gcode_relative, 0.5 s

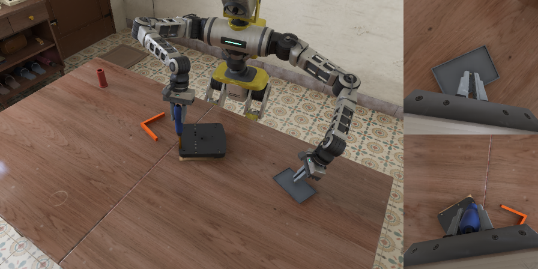R 528 -67 972, 25 5 -97, 14 -99 -1, 30. L 476 423 796, 14 -37 -92, -93 -36 0, 10. Base. Camera 1298 362 1748, -66 -28 -70, -40 92 1

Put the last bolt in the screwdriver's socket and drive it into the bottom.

T1 G91 G1 X0.0 Y0.0 Z0.0 A0.0 B0.0 C0.0 S0.1
T2 G91 G1 X-0.9 Y3.9 Z4.3 A19.7 B7.1 C1.2 S9.6
